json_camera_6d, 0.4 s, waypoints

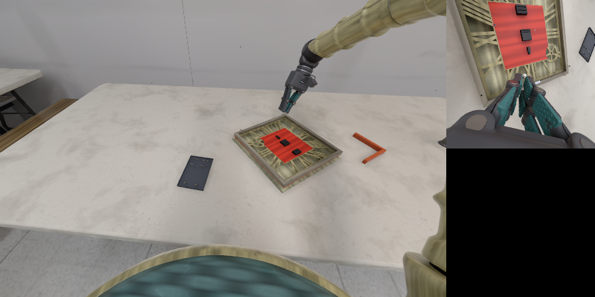R 275 -182 739, -33 84 43, -94 -26 -22, 6. Base. Head 6 44. Camera 1263, 0 -71 -70
{"arm": {"position": [0.275, -0.182, 0.739], "rotation": [0.079, 0.477, -0.875, -0.941, -0.255, -0.224], "gripper": 0.006}, "base": [0.000, 0.000, 0.000], "head": [0.109, 0.775]}

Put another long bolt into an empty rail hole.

{"arm": {"position": [0.314, -0.205, 0.756], "rotation": [-0.311, 0.281, -0.908, -0.848, -0.513, 0.132], "gripper": 0.000}, "base": [0.000, 0.000, 0.000], "head": [0.109, 0.776]}
